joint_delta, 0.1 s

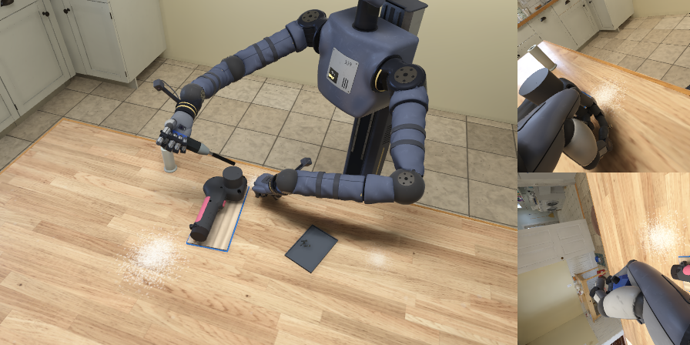R joints 69 14 -56 66 71 -26 132, 760 62 338, 34 87 35, 67 4 -74, 0, tips 37 64 102, 20 37 70, 6 36 70, -9 34 69, -23 32 68. L joints 63 48 -83 97 102 -51 -36, 469 113 16, -18 -8 -98, -24 97 -4, 0, tips 17 -39 107, 20 -51 109, 7 -44 66, -10 -41 59, -22 -41 54. Torso joints 627. Base. Camera 992 855 1016, -38 -60 -70, -84 53 0

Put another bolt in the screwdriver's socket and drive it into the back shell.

R502500499501498495506500t497510494i501506483m501508481r500508478l501506478 L500500500501500500500500t502489493i502511492m500500499r500499499l500500500 B500500500
